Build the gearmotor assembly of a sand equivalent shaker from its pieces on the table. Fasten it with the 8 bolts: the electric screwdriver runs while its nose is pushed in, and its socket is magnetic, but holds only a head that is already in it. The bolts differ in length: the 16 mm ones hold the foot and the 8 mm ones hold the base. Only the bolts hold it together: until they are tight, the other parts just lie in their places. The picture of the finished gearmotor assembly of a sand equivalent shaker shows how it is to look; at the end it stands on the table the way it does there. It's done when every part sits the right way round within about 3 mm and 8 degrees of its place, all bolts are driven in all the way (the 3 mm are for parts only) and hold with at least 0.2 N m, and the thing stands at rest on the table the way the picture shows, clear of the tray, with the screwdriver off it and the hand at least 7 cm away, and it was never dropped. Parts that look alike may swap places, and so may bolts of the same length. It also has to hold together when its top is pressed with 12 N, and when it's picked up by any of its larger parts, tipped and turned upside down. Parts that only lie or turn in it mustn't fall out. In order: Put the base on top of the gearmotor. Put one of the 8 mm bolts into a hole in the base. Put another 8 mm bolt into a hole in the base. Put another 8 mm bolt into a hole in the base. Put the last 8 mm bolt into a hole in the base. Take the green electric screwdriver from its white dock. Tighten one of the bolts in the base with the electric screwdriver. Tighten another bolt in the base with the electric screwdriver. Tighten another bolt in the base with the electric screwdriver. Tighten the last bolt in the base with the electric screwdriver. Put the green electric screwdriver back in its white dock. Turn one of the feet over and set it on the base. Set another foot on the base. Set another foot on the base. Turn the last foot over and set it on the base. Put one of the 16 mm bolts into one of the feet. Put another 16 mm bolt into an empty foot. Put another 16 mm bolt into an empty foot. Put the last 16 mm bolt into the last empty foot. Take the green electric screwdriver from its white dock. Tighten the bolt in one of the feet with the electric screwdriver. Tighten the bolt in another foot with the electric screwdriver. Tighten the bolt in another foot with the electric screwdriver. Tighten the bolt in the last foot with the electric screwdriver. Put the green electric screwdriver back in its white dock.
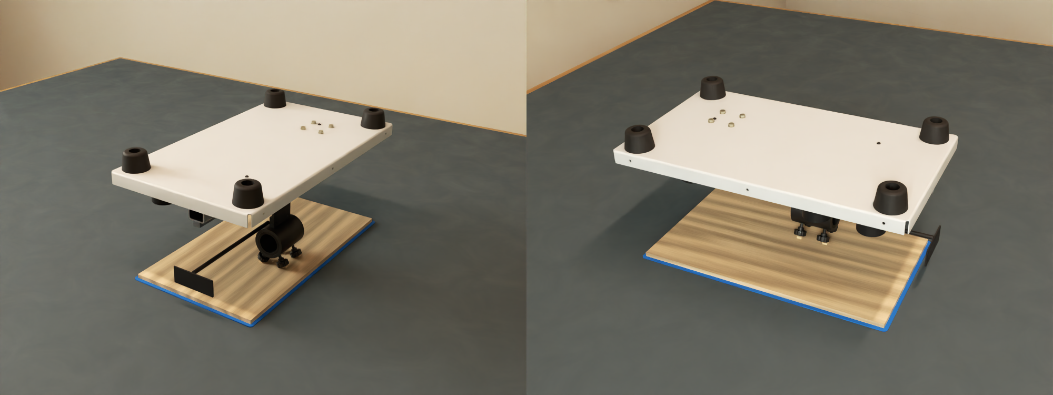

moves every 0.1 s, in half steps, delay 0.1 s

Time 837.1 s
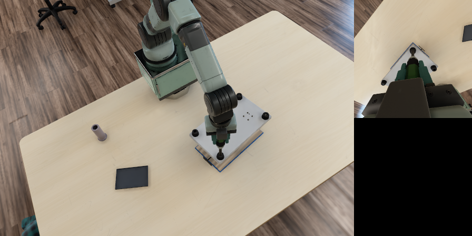C556 R510704358501600500400501497032e481608425

hold
hold
hold
hold
hold
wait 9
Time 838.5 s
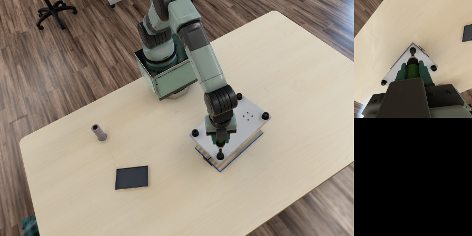C556 R510704358501600500400501497032e481608425

hold
hold
hold
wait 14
R500504502
R498494502
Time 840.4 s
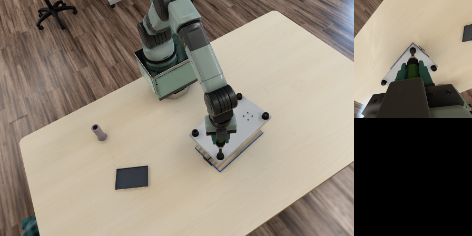C556 R510704358501600500400501497032e481608425

R498482500
R500472500
R506452506
R517442513
R537440527
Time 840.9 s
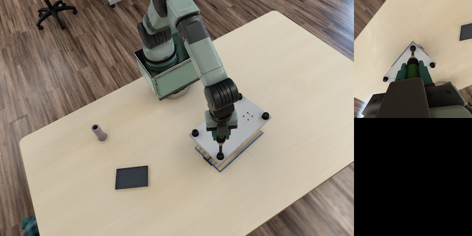C556 R511696359500600500400500497032e480606427

R560442540
R574454549
R582466557
R584480561
R583490563
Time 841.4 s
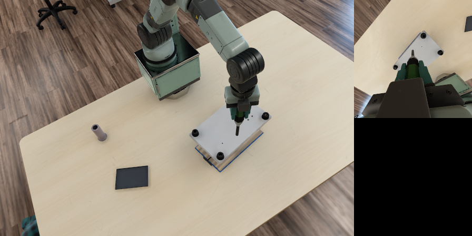C556 R529684371500600500400500497032e485602436

R585496567
R585502569
R583512573
R577524573
R565538566
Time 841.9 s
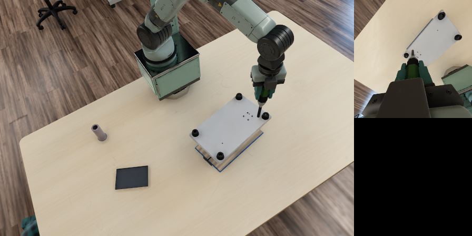C556 R552685390500600500400500497032e493603443

R552550552
R535548535
R517540515
R504528506
R500518502
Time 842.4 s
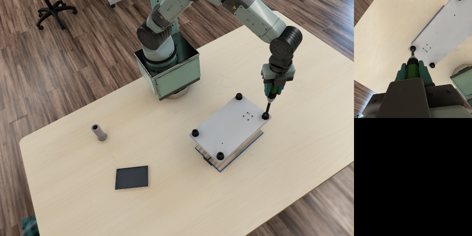C556 R562697400500600500400500497032e501607446

R500508500
hold
hold
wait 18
R500500500
R498506500
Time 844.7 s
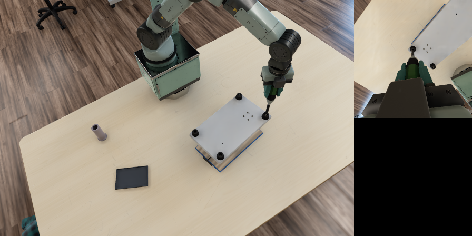C556 R562699401500600500400500497032e502607445

R498512500
R498512498
R500510498
hold
hold
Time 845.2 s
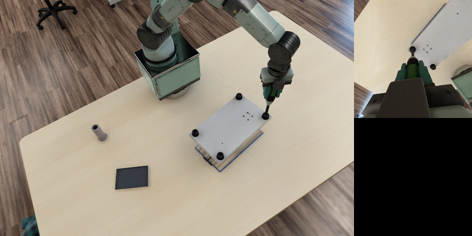C556 R561701400500600500400500497032e502608445

R500506502
hold
R498504502
R498506502
hold
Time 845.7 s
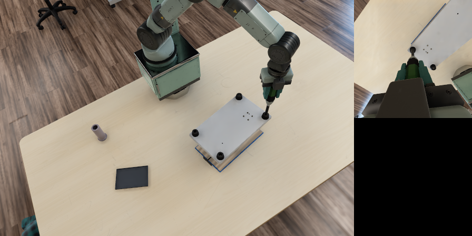C556 R561702401500600500400500497032e502608445

R500506500
hold
hold
R500506502
R500508502
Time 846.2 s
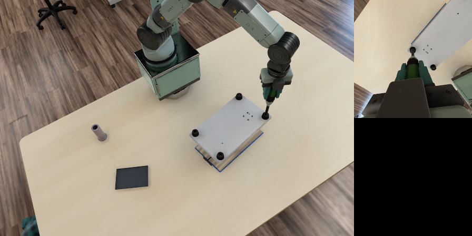C556 R561702401500600500400500497032e502608445

hold
hold
hold
hold
hold
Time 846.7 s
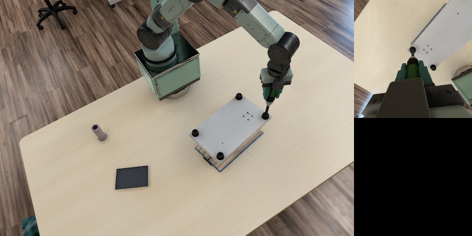C556 R561702401500600500400500497032e502608445

hold
hold
hold
hold
hold
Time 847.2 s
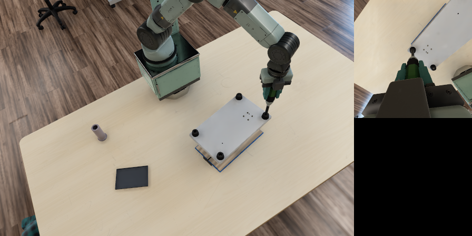C556 R561702401500600500400500497032e502608445

hold
hold
hold
R500508500
hold
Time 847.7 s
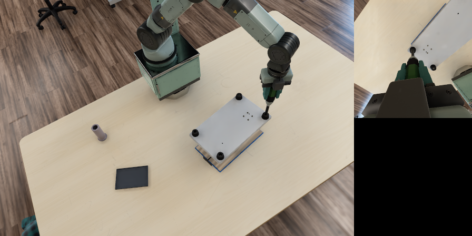C556 R561702401500600500400500497032e502608445

hold
R500508502
hold
hold
R498508500
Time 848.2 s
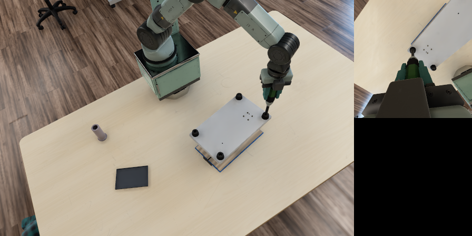C556 R561703401500600500400500497032e503608445

hold
R500508502
R500508502
hold
R500510500
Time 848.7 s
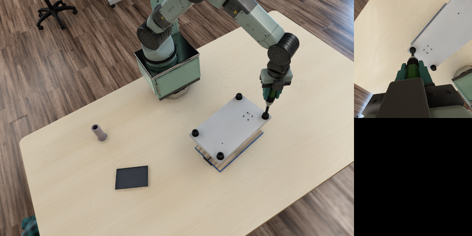C556 R561703401500600500400500497032e503608445

hold
hold
hold
hold
hold
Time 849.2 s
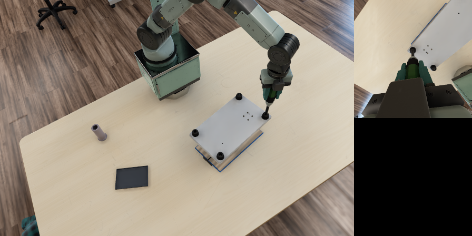C556 R561703401500600500400500497032e503608445

R498510502
hold
hold
hold
hold
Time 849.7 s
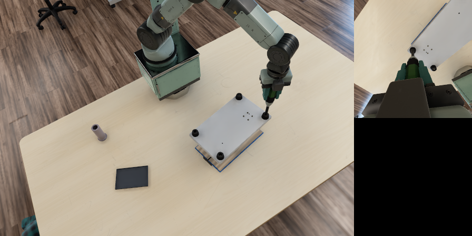C556 R561703401500600500400500497032e503608445

hold
R500510500
hold
hold
hold
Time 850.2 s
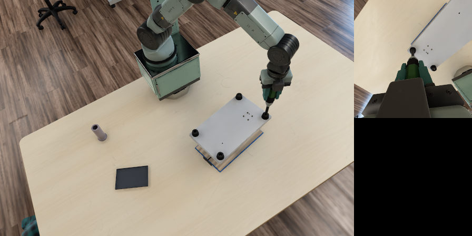C556 R561703401500600500400500497032e503608445

hold
R500510502
hold
hold
hold
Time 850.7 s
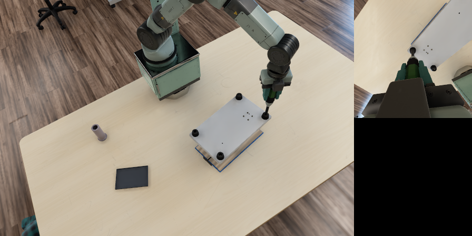C556 R561704401500600500400500497032e503608445

hold
hold
hold
R498510502
hold
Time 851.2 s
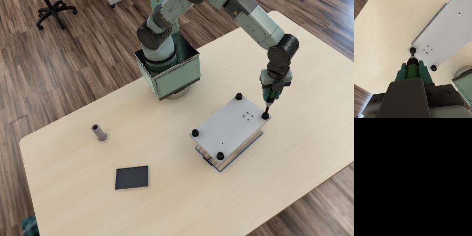C556 R561704401500600500400500497032e503608445

hold
hold
R500510500
hold
hold
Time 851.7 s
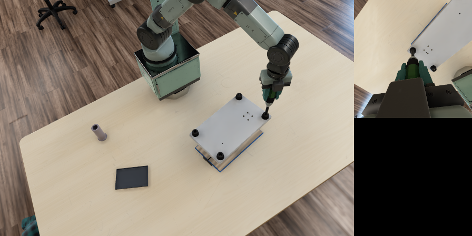C556 R561704401500600500400500496032e503608445

hold
hold
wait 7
Re508504504
hold
R500510502
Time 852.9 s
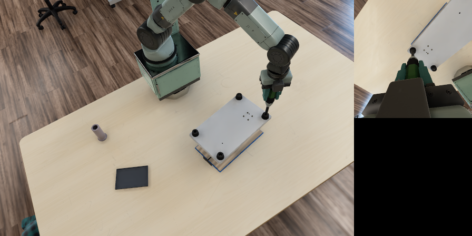C556 R561704401500600500400500497032e503608445

hold
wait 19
R498504502
R498496500
R498484502
R498472502
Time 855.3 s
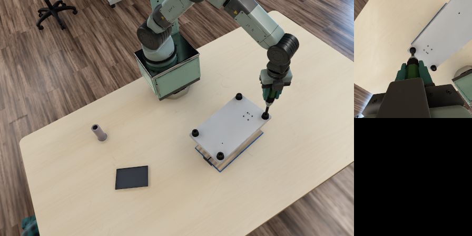C556 R561703401500600500400500497032e503608446

R494456508
R489450514
R475452533
R456462558
R441478574
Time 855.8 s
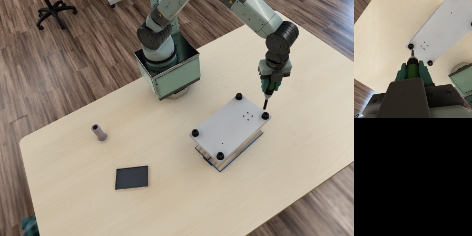C556 R558693405500600500400500497032e498602450

R435496579
R437510575
R443522570
R456528552502500502500
R475528529
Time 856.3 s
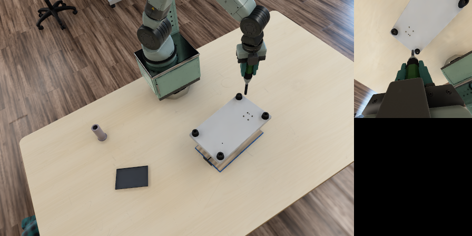C556 R542693425500600500400500497032e483591463

R489524514
R496518504
R500510500
hold
hold
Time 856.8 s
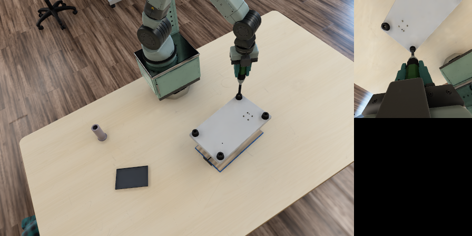C556 R538699429500600500400500497031e483591463

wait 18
R500500500
R500506498
R500510498
R500510500
R500508500
